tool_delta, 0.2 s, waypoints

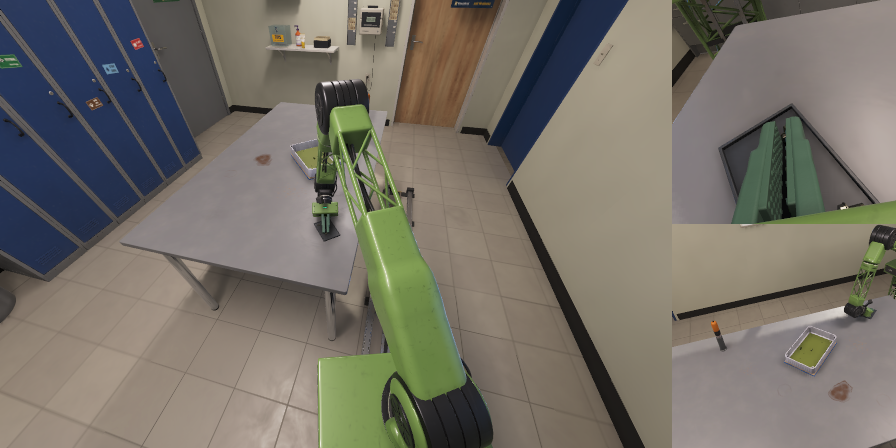R -42 731 646, 4 44 -90, -100 0 -4, 6. Base. Head -4 46. Camera 745, 0 72 69, 100 0 0

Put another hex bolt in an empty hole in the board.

R485506423477477514494 B500500500
